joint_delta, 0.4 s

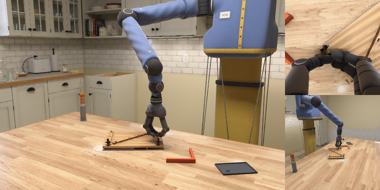R joints 80 33 -121 90 -53 -9 -116, 720 -225 60, -1 0 -100, -13 -99 0, 0, tips 0 -10 159, 15 6 160, -15 8 160. Torso joints 942. Base. Camera 1840 395 523, -83 -52 -19, -53 85 0

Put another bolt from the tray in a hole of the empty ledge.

R491496498492507491497501t500501500i500500500m500498498 B500500500
